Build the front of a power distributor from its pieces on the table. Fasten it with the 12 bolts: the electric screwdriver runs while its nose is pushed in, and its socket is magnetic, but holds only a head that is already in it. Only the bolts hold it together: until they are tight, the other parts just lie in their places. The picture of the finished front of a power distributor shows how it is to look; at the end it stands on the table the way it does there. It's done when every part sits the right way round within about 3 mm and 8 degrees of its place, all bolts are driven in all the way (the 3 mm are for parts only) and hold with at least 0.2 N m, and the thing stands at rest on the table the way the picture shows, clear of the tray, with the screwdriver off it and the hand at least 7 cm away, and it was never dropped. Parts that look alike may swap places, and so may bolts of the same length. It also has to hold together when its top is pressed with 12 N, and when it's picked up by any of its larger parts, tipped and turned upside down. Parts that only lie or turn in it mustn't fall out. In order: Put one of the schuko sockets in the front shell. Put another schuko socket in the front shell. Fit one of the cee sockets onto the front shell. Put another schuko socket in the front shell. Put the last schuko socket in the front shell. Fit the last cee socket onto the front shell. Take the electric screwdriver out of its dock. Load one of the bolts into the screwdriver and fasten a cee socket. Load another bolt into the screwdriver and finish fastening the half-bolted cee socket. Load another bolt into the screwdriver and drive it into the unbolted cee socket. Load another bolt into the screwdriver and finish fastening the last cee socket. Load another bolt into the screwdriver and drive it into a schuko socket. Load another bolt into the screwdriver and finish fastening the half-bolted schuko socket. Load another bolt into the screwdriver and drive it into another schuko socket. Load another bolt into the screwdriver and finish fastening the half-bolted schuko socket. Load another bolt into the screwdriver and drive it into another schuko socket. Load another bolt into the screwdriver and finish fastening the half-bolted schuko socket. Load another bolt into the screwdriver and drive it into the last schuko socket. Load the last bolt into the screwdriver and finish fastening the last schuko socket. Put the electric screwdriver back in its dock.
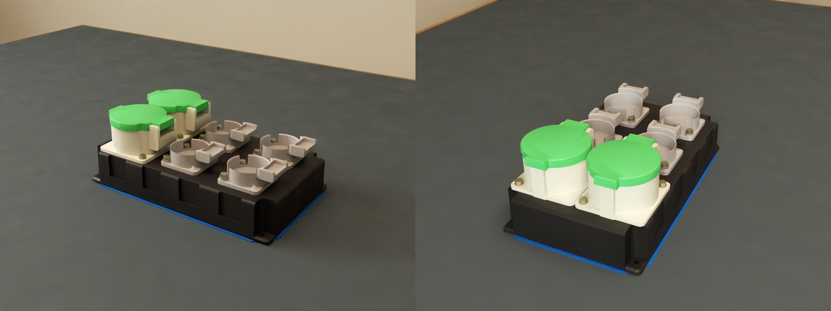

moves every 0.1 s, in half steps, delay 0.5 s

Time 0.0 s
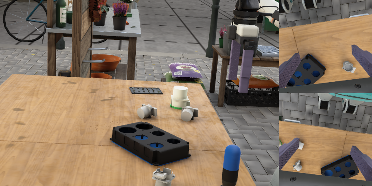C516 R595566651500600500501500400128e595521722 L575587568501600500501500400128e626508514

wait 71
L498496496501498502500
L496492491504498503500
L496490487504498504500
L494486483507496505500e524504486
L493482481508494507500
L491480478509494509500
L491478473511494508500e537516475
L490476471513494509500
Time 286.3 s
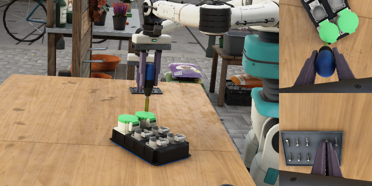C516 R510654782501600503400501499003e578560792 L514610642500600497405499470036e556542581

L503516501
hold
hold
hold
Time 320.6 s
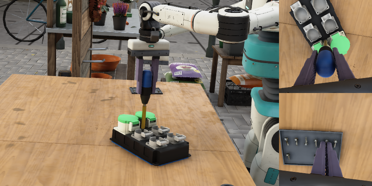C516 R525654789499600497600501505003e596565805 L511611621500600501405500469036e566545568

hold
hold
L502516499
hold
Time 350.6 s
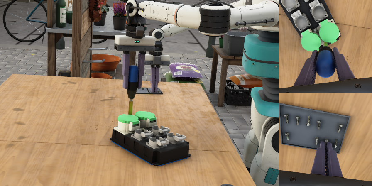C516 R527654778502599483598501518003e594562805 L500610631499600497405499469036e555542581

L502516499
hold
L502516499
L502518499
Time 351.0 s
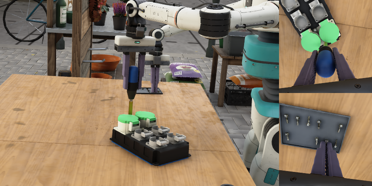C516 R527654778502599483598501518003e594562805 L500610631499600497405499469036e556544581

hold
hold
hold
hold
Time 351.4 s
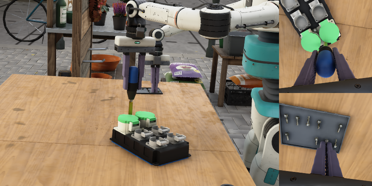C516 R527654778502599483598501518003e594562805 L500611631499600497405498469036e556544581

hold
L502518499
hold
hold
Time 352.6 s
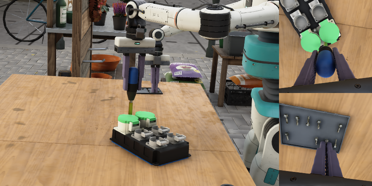C516 R527654778502599483598501518003e594562805 L500611631499600497405498469036e555545581

R472462471500484518500 L502516499
R465466461498478523500e504484507 L502516499
R462472454499476525500
R464476449503474528500 L502518499
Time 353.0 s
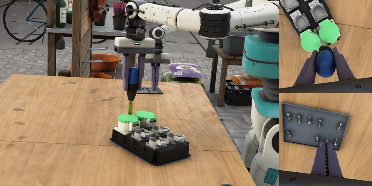C516 R526651778501598483598502519003e595561805 L500611631499600497405499469036e555545581

R469478446503474530500
R473482446503476530500
R478484446504476527500
R481486444507476528500
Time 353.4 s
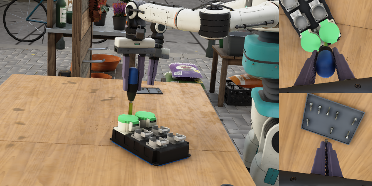C516 R520643771489598482593516532003e596558807 L500612631499600497405499469036e555545581

R482486442507476528500
R486488440507476528500
R488490439510478529500
R490492440512478530500
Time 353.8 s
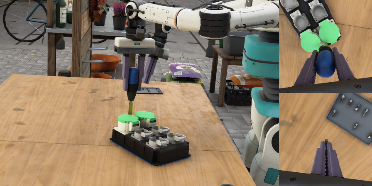C516 R514638759472594482580534549003e596558808 L500612631499600497405499469036e555545581

R492494439514478529500
R496496437515480526500
R498496436516480528500
R500498437516480528500
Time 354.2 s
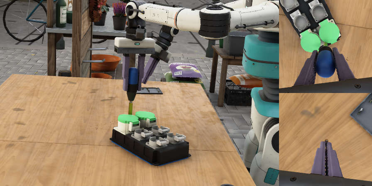C516 R511635747456588481561545565003e596559807 L500612631499600497405499469036e555545581

R502498437517482530500
R505500433519482529500
R508502431519484529500
R510504430520484528500
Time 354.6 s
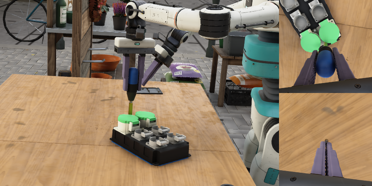C516 R510633733441579482540548578003e594563804 L500612631499600497405499469036e555545581

R513504431520486528500e482540451
R516508429522486527500
R520510428523488529500
R524512428523488529500
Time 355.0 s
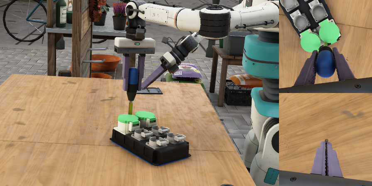C516 R511633719428567482518543588003e592571798 L500612631499600497405499469036e555545581

R530516425525490528500
R530520425524490526500
R530520425523492524500
R518516437520494519500
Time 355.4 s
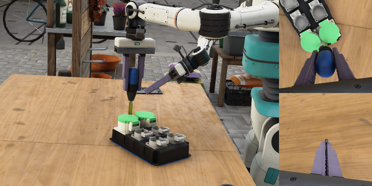C516 R515634704417554484500530595003e588580788 L500612631499600497405499469036e555545581

R498512452513496513500
R483508470508498507500e489500463
R479506486504498503500
R482502495
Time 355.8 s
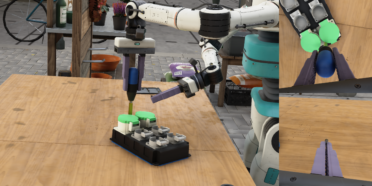C516 R521638688409538485489511599003e587591772 L500612631499600497405499469036e555545581

hold
hold
R498502501
hold
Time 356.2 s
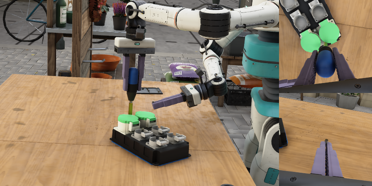C516 R521640678406530487486500599003e586595759 L500612631499600497405499469036e555545581

hold
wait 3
L502514499
L502508499
L502500499
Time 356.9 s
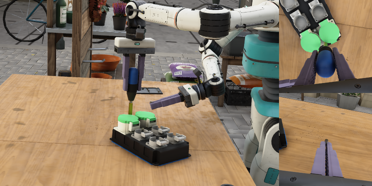C516 R519640678406531486486500599003e585595758 L500612631499600497405499469036e555545581

L500488500
L501474502
L502454504
L504436509
L506436517
L511444532
L518454549
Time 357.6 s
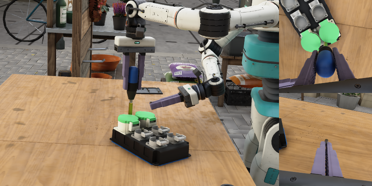C516 R519640678406531486486500599003e585595758 L500611631499600497405499470036e555544581

L526468570
L530480583e477488540
L531490590502500499500
L532496591
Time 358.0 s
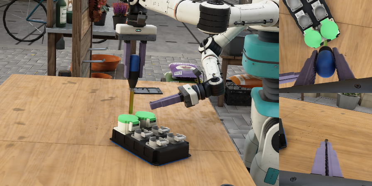C516 R519640678406531486486500599003e585595758 L500599633500600497405499469036e555540582

L534502590
L533508589502500499500
L531514585e484502553
L527520578
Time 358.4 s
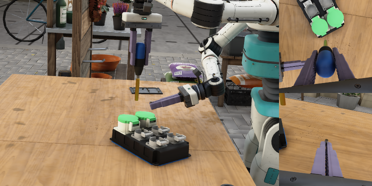C516 R519640678406531486486500599003e585595758 L505592647500600497405499470036e551537589

L521522561503500501500
L514524542
L508520521
L504512507
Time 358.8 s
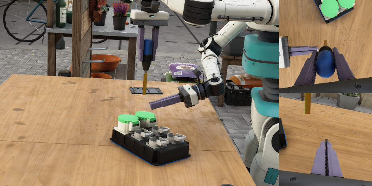C516 R519640678406531486486500599003e585595758 L512592666500600498405500469036e546538601

L501504502
hold
hold
hold
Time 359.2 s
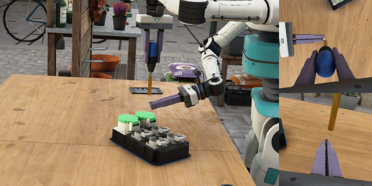C516 R519640678406531486486500599003e585595758 L517598680500600499405500469036e543540610

hold
hold
hold
hold
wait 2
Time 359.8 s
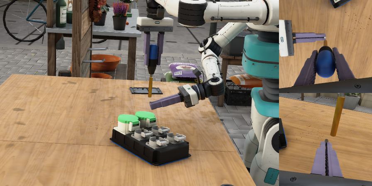C516 R519640678406531486486500599003e585595758 L518599681500600499405500469036e543541611

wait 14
L502504490500512500500
L505512479500524500500
L506514481500530500500
L504508494499532498500
L500506500499534498500
L500506500500532500500
L500504500501496502500
L501502502500448500500e500498500
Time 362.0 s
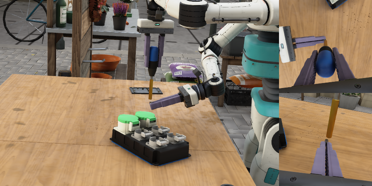C516 R519640678406531486486500599003e585595758 L518601678500600500402500481036e544541609

L501500502500422500500
L500498500500418500500
L501496497500418500500
L502498499500416500500
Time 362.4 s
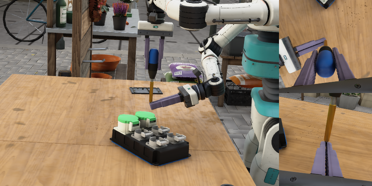C516 R519640678406531486486500599003e585595758 L518603678500600499400500502036e544543608

L503498501500416500500e500498500
L501498502500422500500
L501498502500474500500
L500498500500540500500
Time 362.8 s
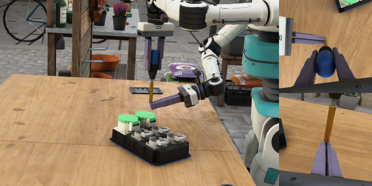C516 R519640678406531486486500599002e585595758 L519604678501600499414500449036e544543608

R500498500 L499498498500574500500
L499498498500582500500
L502498499500582500500
L503498501500582500500e500490500
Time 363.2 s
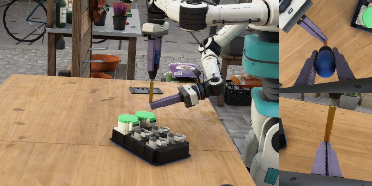C516 R519640678406531486486500599002e585595758 L519604678501600500455500411036e544543608

L501498502500584500500
L498498501499584498500
L498500501500582500500
L497500499500578500500
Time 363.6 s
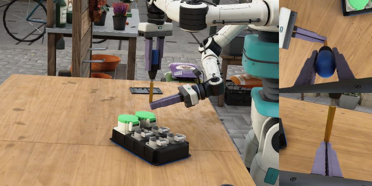C516 R519640678406531486486500599003e585595758 L519604678501600500416500446036e544544608

L499500498500528500500
L502500499500462500500e501496497
L502500499501430502500
L500502500500432500500
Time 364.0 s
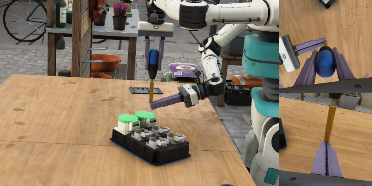C516 R519640678406531486486500599002e585595758 L518604678501600499400501506036e544542608

L500502500500456500500
hold
hold
hold
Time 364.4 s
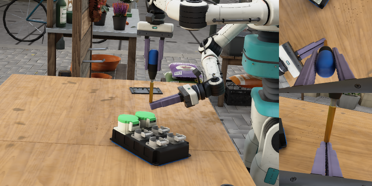C516 R519640678406531486486500599003e585595758 L518604678500600499400500509036e544542608

hold
hold
hold
hold
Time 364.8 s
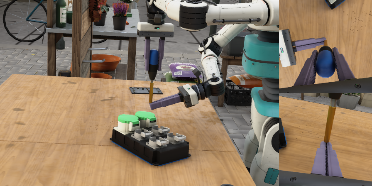C516 R519640678406531486486500599002e585595758 L518604678500600500402500483036e544543608

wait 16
R500500500500500500514
R500500500500500500509
hold
hold
R503500501
R506500504 L499492498
R512498505499500498500 L497484495
R513494518495502494500 L495472480502498499500
R513490531490504489500 L490464462
